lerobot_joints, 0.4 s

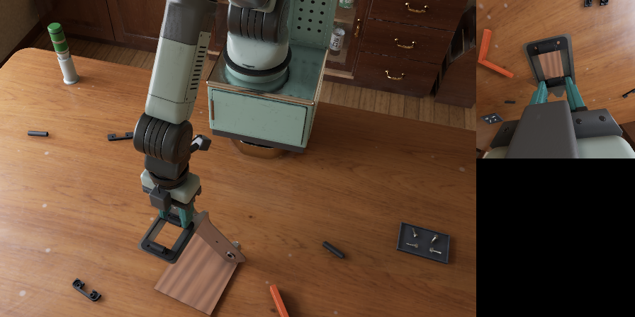R joints 4 32 -3 111 2 37 4, 446 -79 209, -1 -1 -100, -20 -98 1, 38. Camera 923 170 1002, -62 -16 -77, -26 96 1
{"j1.pos": 3.7, "j2.pos": 32.3, "j3.pos": -3.0, "j4.pos": 111.0, "j5.pos": 2.0, "j6.pos": 37.3, "j7.pos": 3.6, "grip.pos": 41}

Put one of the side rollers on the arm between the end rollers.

{"j1.pos": -3.7, "j2.pos": 27.1, "j3.pos": -3.5, "j4.pos": 115.7, "j5.pos": 2.2, "j6.pos": 37.5, "j7.pos": 12.4, "grip.pos": 79}
